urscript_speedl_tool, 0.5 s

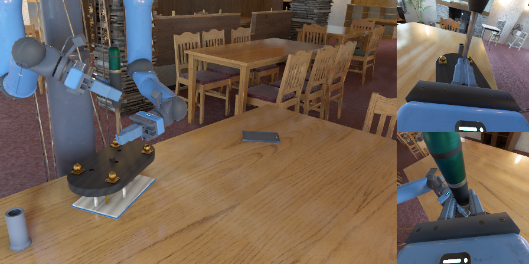R -205 270 903, 87 46 17, 19 0 -98, 30. L -199 403 912, -62 15 -77, -78 -1 63, 2. Base. Camera 573, 1 38 92, 100 -3 0

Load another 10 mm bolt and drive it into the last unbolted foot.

speedl(in_tool([-0.006, -0.002, 0.003, 0.00, 0.00, 0.00]), a=5) # right
rq_move(254) # right
speedl(in_tool([0.000, 0.000, 0.000, 0.00, 0.00, 0.00]), a=5) # left
rq_move(255) # left
set_base([0.000, 0.000, 0.000])
